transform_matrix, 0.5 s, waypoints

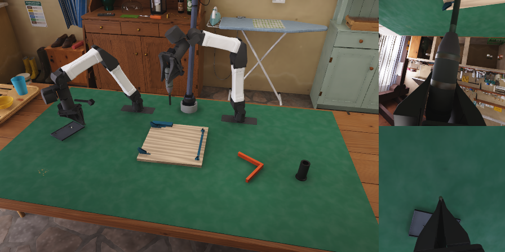R 367 -476 89, 10 15 -98, 99 11 12, 1. L 291 -54 327, 80 -37 -48, 42 91 0, 35. Camera 1441 267 916, -80 -15 -58, -18 98 0
right matrix: -0.123 0.987 0.099 0.367 0.983 0.108 0.148 -0.476 0.136 0.115 -0.984 0.089; gripper: 0.001
left matrix: -0.436 0.421 0.795 0.291 0.206 0.907 -0.367 -0.054 -0.876 0.004 -0.482 0.327; gripper: 0.035

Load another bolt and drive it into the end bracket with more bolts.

right matrix: -0.282 0.953 0.111 0.398 0.872 0.206 0.445 -0.315 0.401 0.222 -0.889 0.112; gripper: 0.000
left matrix: -0.437 0.419 0.796 0.291 0.206 0.908 -0.365 -0.054 -0.876 0.004 -0.483 0.327; gripper: 0.025
